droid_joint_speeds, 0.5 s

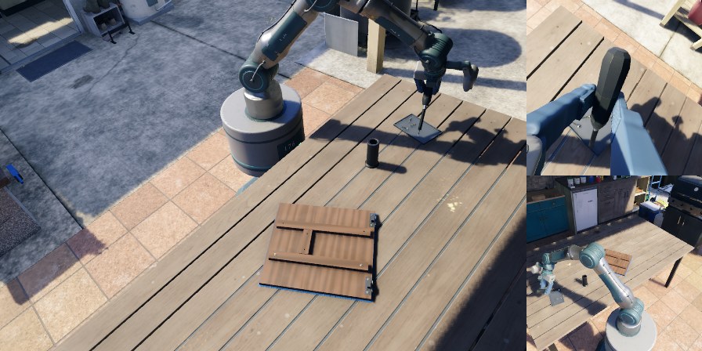R joints -24 35 89 34 56 74, 552 354 895, -13 46 -88, 94 33 3, 29. Torso joints 58. Base. Camera 1053 -800 1770, -57 40 -72, 69 71 -15

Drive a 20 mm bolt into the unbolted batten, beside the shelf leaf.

[0.06, 0.03, -0.05, 0.10, 0.11, -0.05, 1.00, 0.000, 0.000, 0.000, 0.000]
